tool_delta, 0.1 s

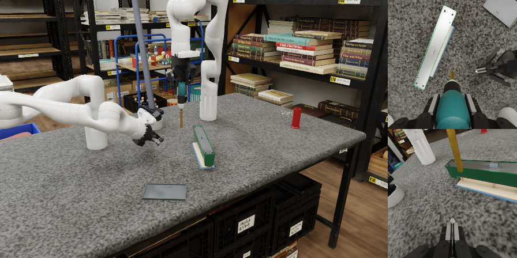R -141 530 1220, 45 55 71, 69 30 -66, 1. L -50 334 1277, 0 100 1, -84 0 -54, 36. Camera 628, 0 37 93, 100 -1 0

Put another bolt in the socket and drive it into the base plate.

R511489518503502485499 L480542499500500492491
